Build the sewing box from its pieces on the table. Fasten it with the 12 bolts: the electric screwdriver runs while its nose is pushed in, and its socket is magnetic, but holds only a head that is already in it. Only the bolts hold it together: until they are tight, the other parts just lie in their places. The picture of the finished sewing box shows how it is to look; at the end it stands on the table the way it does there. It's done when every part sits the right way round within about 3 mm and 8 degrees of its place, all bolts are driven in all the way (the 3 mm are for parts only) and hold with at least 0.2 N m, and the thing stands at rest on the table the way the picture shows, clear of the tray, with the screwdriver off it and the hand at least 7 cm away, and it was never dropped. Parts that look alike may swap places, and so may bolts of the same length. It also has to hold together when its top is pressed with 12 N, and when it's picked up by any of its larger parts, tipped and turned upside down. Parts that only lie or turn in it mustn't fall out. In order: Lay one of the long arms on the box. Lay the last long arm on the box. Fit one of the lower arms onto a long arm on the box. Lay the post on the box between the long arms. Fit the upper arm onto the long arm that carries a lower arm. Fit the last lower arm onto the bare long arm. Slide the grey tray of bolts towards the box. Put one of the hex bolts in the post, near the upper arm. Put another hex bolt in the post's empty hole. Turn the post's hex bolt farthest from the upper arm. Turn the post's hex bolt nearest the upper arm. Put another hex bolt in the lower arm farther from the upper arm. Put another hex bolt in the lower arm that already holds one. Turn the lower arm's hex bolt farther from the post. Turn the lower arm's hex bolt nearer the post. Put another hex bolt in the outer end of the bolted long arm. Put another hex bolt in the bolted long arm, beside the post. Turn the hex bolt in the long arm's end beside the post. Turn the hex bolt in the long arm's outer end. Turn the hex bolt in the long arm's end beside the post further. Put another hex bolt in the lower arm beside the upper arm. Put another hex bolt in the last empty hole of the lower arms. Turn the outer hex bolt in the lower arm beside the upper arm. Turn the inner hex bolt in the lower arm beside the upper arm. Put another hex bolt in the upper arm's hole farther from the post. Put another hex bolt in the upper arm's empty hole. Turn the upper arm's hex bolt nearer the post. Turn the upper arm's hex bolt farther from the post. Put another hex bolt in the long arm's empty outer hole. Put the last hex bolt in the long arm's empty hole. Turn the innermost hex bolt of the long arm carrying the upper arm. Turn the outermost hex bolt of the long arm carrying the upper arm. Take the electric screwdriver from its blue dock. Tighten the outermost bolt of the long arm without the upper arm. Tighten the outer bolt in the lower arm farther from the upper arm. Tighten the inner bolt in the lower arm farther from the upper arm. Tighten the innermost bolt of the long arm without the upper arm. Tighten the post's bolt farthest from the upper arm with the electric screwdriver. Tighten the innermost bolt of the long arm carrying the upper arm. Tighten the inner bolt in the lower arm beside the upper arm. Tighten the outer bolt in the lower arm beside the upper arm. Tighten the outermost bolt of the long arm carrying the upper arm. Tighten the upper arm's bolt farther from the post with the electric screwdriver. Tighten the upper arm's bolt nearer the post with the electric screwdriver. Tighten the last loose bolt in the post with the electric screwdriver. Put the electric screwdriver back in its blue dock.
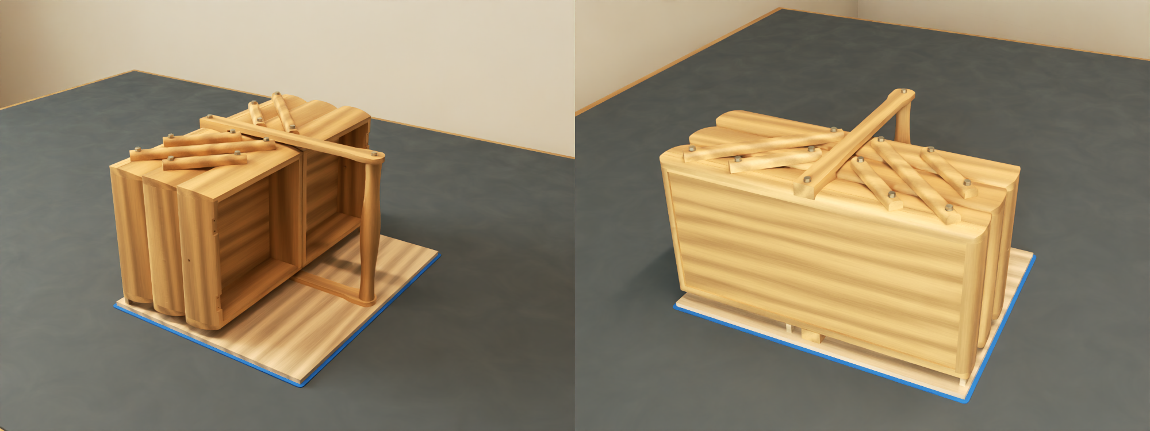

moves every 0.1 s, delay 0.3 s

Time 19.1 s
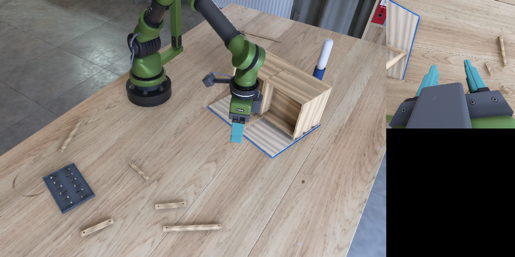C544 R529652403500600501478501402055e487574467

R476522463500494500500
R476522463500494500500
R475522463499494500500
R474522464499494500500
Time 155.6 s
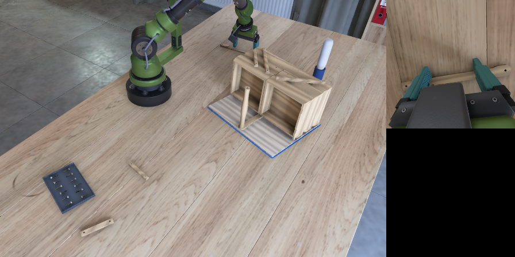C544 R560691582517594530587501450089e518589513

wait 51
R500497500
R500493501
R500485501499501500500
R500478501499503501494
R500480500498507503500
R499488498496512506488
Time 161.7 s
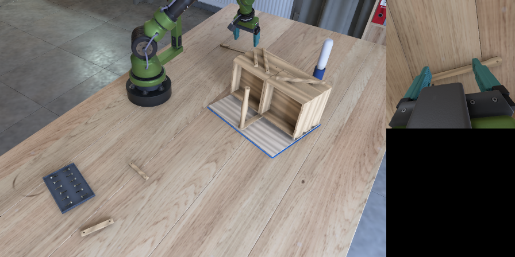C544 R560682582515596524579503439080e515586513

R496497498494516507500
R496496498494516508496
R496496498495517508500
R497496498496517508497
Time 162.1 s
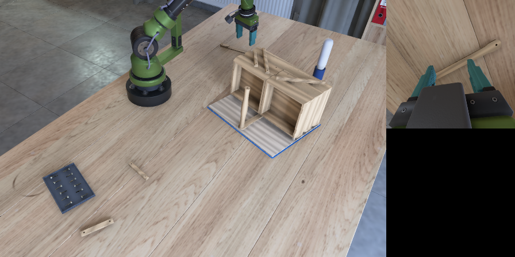C544 R558680581509599512561504421067e513586518

R497497498496516508500
R496497498497516508500
R496497499498517508500
R496497499498517509495
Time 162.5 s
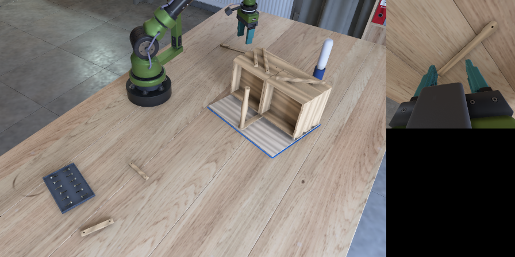C544 R557678580499600504539504408060e514587522

R496497500498516509500
R497496500499516509500
R497496500500517509500
R497496499500517509500
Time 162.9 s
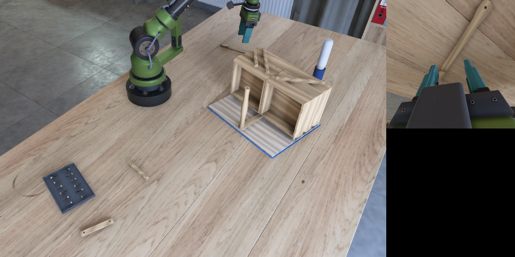C544 R555677580487599502515504401055e515590524

R496495500501516509500
R496495501501516509500
R497495501501517509500
R497495500501517509500
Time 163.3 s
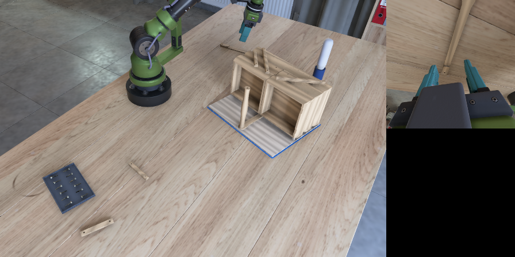C544 R554675580475597507489504401055e517592524

R497496500501516509500
R496496501501516509500
R497500501501513507500
R498505501501508504500
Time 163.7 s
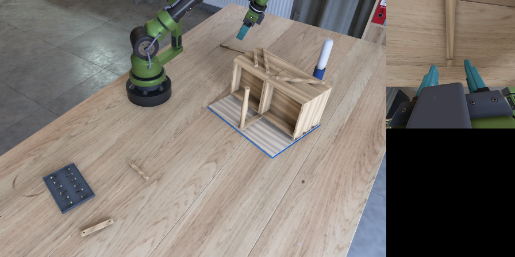C544 R552673580465592516465503406055e518593522

R499506500
R500503500
hold
hold
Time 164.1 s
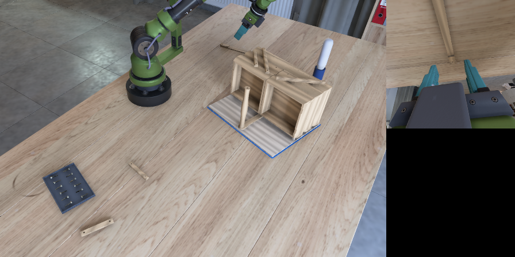C544 R551674581460589523450500413055e519593520

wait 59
R500500500500500500496
R502503499
R504508498500500500496
R508516496
R511523494500500500496
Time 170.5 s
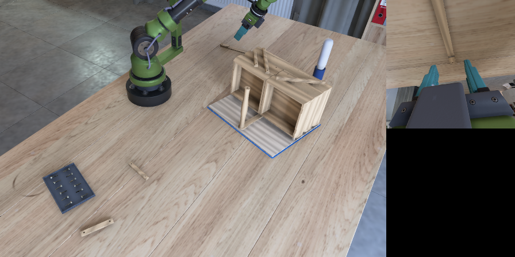C544 R551674581460589523450500413055e520594520

R511527494e512519498
R510527494500500500496
R506522496500500500496
R503514498
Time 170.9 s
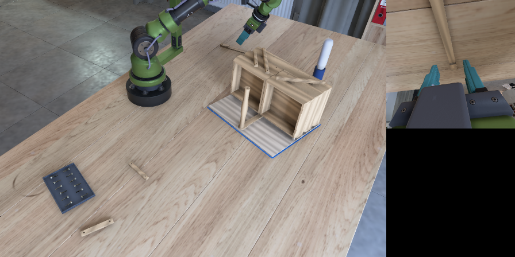C544 R554680579460589523450500413051e522598520

R501507500
R500504500
R500502500500500499496
R500502500
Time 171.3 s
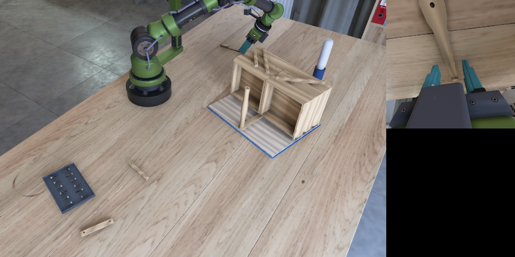C544 R557689577460589523450500413047e526604520

R500501500500500500496
hold
R500500500500500500496
hold
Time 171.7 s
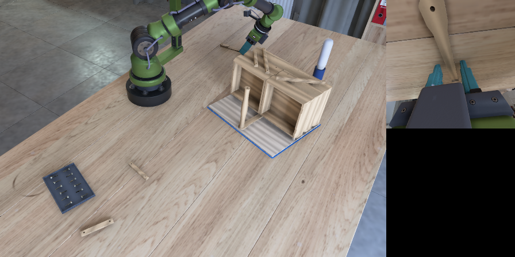C544 R557691577461589523450500413039e526604520

R500500500500500500496
hold
R500500500500500500496
hold
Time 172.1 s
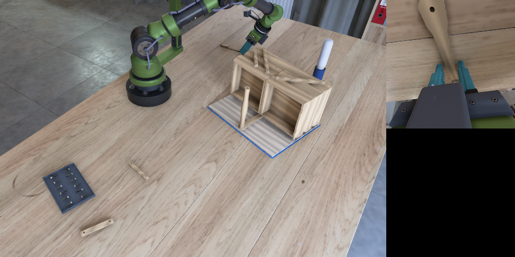C544 R557691577461589523450500413031e526605520

R500500500500500500496
hold
R500500500500500500496
hold
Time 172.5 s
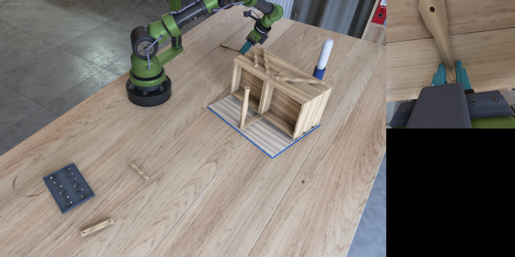C544 R557691577461589523450500413023e526605520

R500500500500500500496
hold
R500500500500500500496
R500500500500500500505
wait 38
R500496500
R500491500
R501482499
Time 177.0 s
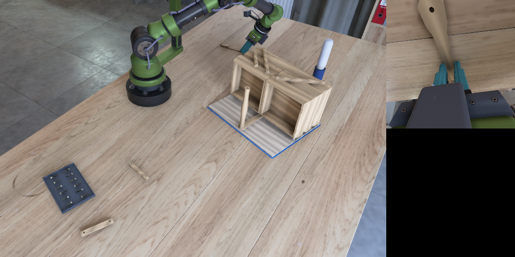C544 R557691577461589523450500413017e526605520

R502473498
R505464492499499498500
R508458485498497497500
R512459477497495495500
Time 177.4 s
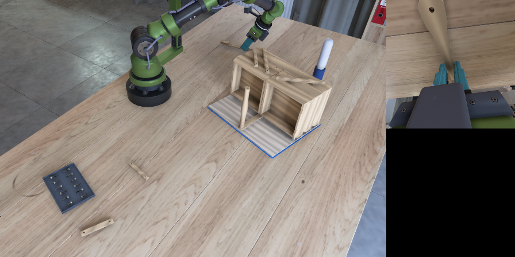C544 R557685577461589523450500413017e525602520

R516463471497494494500
R517465467496494493500
R518465467496494493500
R517465467496493493500
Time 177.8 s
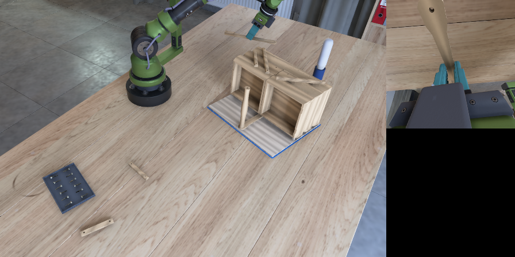C544 R561668570465592519455501411017e521594517

R516466467497493493500
R515466467497493492500
R515466466497494492500
R514466465497494492500
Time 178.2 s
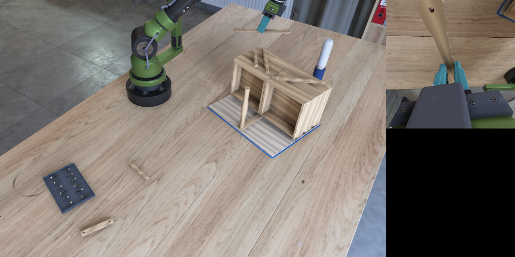C544 R569653555474596511464501407017e517588513

R514465464497493492500
R513466463498493492500
R512468462498493491500
R510472459498493491500
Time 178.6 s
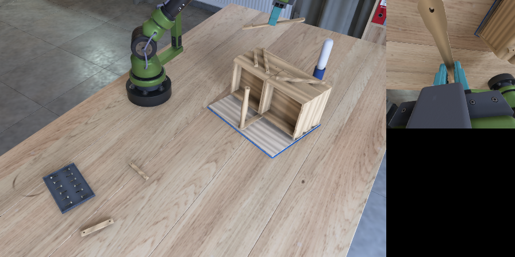C544 R575639541485599505473501404017e512582509

R509475457498492490500
R508481454498492490500
R506488452498491489500
R505492449499491489500
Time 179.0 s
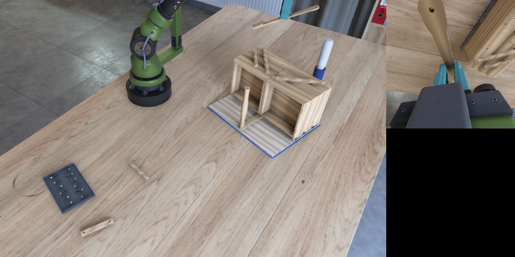C544 R580626523498600502483501401017e507578503

R503493449499491488500
R501494450500491488500
R499494451500491488500
R496494451500491488500
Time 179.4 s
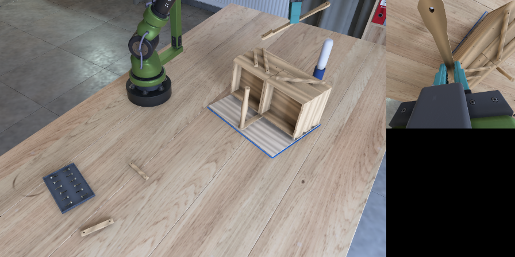C544 R582620502514599501497501400017e498572496

R494495451501491489500
R492495452502491489500
R490495453502491489500
R488496453502491488500
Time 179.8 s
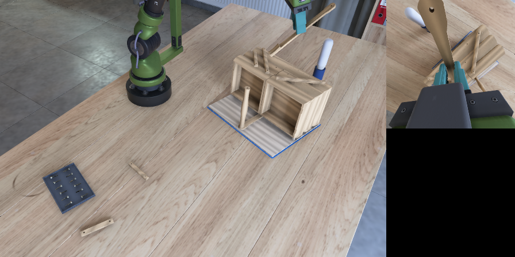C544 R581618481532595504511501401017e487567490

R486499453502491488500
R484502455503491489500
R482505458503491489500
R479511460503491489500e489504479
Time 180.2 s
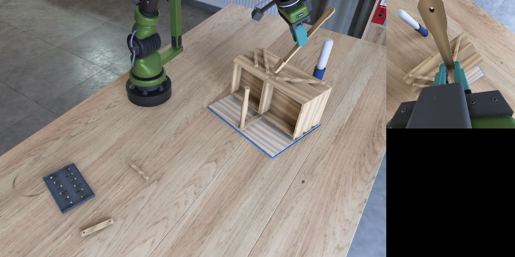C544 R577616461546588513524501403017e479565485

R477517463504492490500
R478523466504492491500
R479527470504492491500
R478529470504492491500
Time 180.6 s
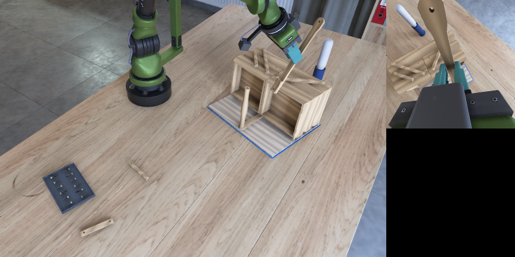C544 R569620443558578524537501407017e475566478

R475530470504492492500
R474531470504493492500
R474531471504493492500
R474531473505493493500
